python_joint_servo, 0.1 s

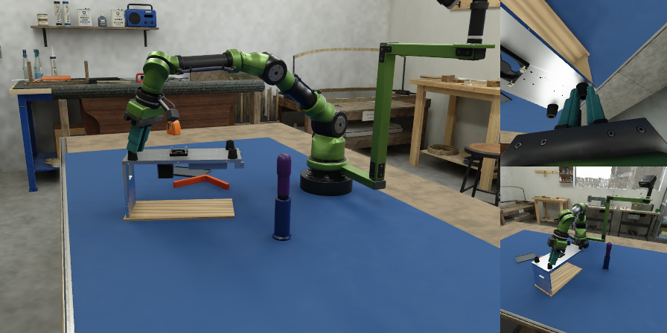R joints -19 50 -22 45 -26 88 28, 610 51 202, 26 -25 -93, 73 69 2, 15. Camera 768 1223 473, -36 -89 -27, -93 38 1
arm.servo_j([-0.339, 0.880, -0.379, 0.777, -0.449, 1.531, 0.495])
arm.gripper.move(0.015)

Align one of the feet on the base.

arm.servo_j([-0.339, 0.882, -0.384, 0.757, -0.456, 1.552, 0.493])
arm.gripper.move(0.042)
